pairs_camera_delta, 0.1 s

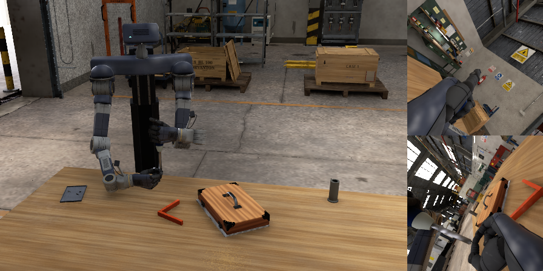R -195 160 1926, 76 -38 53, 64 30 -70, 0, tips 18 39 105, 19 52 108, 6 45 63, -10 43 56, -22 42 51. L -251 -38 1892, -89 -22 41, 44 -13 89, 0, tips 64 -96 80, 22 -38 74, 5 -36 74, -11 -34 73, -29 -45 76. Base. Camera 946, -1 -93 -35

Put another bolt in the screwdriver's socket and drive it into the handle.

R: position x=+0 y=+0 z=+0 thumb thumb_x=+0 thumb_y=+4 thumb_z=-2 index index_x=+1 index_y=-3 index_z=-1 middle middle_x=+0 middle_y=+0 middle_z=+0 ring ring_x=+0 ring_y=+0 ring_z=+0 little little_x=+0 little_y=+0 little_z=+0 | L: position x=-1 y=-1 z=+1 rotation rx=-0.2 ry=+0.1 rz=-0.3 thumb thumb_x=+0 thumb_y=+0 thumb_z=+0 index index_x=+0 index_y=-2 index_z=-5 middle middle_x=+0 middle_y=-3 middle_z=-7 ring ring_x=+0 ring_y=-3 ring_z=-6 little little_x=+0 little_y=+1 little_z=-2 | base forward=+0 left=+0 turn_left=+0.0
